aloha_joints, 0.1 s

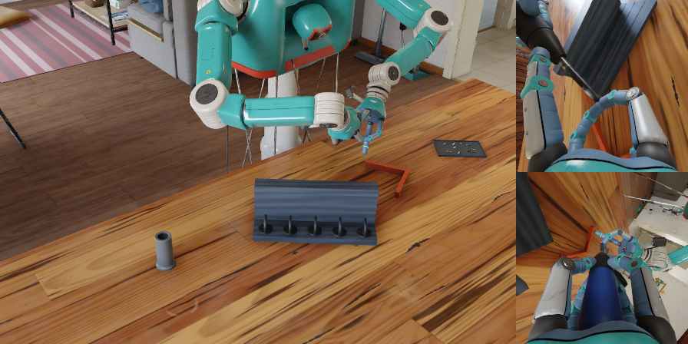R joints 38 46 -30 88 108 -88 -51, 434 -191 980, -25 74 -62, 20 66 72, 28, tips 0 -20 123, 20 0 122, 0 21 123, -21 0 122. L joints 60 26 -83 101 -147 32 -54, 401 -94 898, 27 -74 -61, -94 -35 1, 0, tips 0 5 110, 86 0 116, 0 -4 110, -86 0 116. Torso joints 511. Base. Camera 1240 -1269 1702, -62 57 -54, 68 73 0
[1.047, 0.460, -1.451, 1.768, -2.563, 0.559, -0.936, 0.00, 0.000, 0.005, 0.110, 0.086, 0.000, 0.116, 0.000, -0.004, 0.110, -0.086, 0.000, 0.116, 0.671, 0.797, -0.519, 1.529, 1.884, -1.533, -0.890, 0.22, 0.000, -0.020, 0.123, 0.020, 0.000, 0.122, 0.000, 0.021, 0.123, -0.021, 0.000, 0.122, 0.511, 0.000, 0.000, 0.000]

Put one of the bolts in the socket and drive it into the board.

[1.048, 0.459, -1.451, 1.768, -2.564, 0.561, -0.936, 0.00, 0.000, 0.004, 0.110, 0.086, 0.000, 0.117, 0.000, -0.002, 0.109, -0.086, 0.000, 0.116, 0.657, 0.789, -0.498, 1.538, 1.874, -1.543, -1.056, 0.10, 0.001, 0.012, 0.102, -0.022, -0.002, 0.084, 0.003, -0.020, 0.089, 0.019, -0.002, 0.088, 0.511, 0.000, 0.000, 0.000]
